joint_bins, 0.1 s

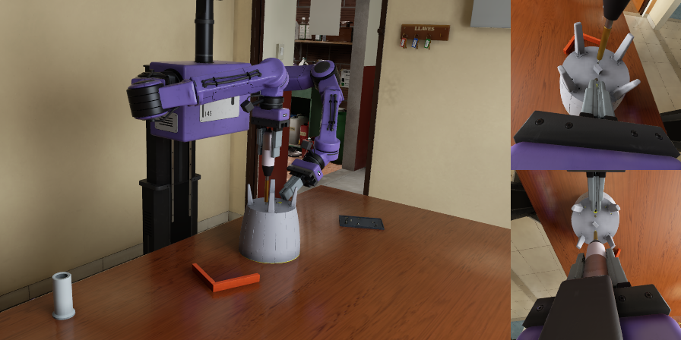R joints 91 49 101 110 50 126 106, 464 -170 303, 0 0 -100, 100 2 0, 35. L joints 103 15 47 87 21 -36 82, 477 -94 164, -14 -81 -57, -99 17 0, 2. Torso joints 783. Base. Camera 1288 -1297 619, -59 77 -26, 79 62 4

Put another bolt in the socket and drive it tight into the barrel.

128 128 128 128 128 128 128 69 128 128 128 128 128 128 128 16 128 128 128 128
